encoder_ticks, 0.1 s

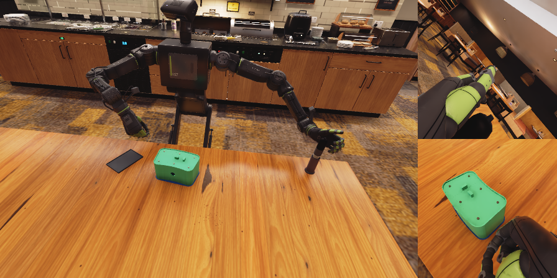R joints 73 40 -72 88 97 -66 31, 497 -78 150, -49 39 -78, 84 44 -31, 0, tips 18 40 106, 19 50 108, 7 43 69, -10 41 62, -21 39 57. L joints 31 79 -67 50 79 45 109, 495 719 193, 94 -34 7, -33 -93 -13, 0, tips 64 -96 80, 23 -80 105, 5 -84 111, -14 -79 105, -31 -69 91. Torso joints 375. Base. Camera 1303 288 748, -80 -8 -59, -13 99 5
2876,2502,1225,3047,3155,1300,2400,0,18,40,106,19,50,108,7,43,69,-10,41,62,-21,39,57,2399,2942,1290,2615,2949,2559,3292,0,64,-96,80,23,-80,105,5,-84,111,-14,-79,105,-31,-69,91,375,0,0,2048

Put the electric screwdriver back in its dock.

2876,2502,1225,3047,3155,1300,2400,0,18,41,105,20,48,107,7,44,70,-10,41,62,-21,39,57,2376,2940,1271,2531,2905,2609,3393,0,63,-96,79,23,-80,105,5,-84,111,-13,-78,106,-31,-69,91,375,0,0,2048
